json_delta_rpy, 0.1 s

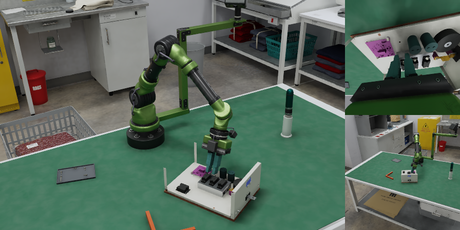R 419 81 61, 15 -31 -94, 89 45 0, 15. Camera 1417 -569 905, -79 40 -46, 47 88 -4

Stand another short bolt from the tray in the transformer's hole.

{"arm": {"position": {"x": -0.1, "y": 0.0, "z": 3.4}}}
